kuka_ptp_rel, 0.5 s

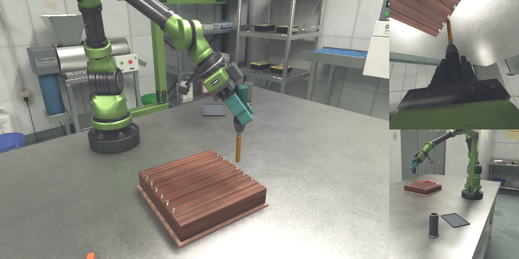R joints 41 16 58 113 -1 28 -40, 451 145 199, 47 39 -80, -64 76 -1, 32. Camera 847 -312 432, -72 56 -41, 62 78 -2

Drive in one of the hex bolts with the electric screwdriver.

PTP_REL {A1 -0.70, A2 0.53, A3 -0.52, A4 1.26, A5 0.05, A6 -2.02, A7 0.77}
GRIP(0.3)
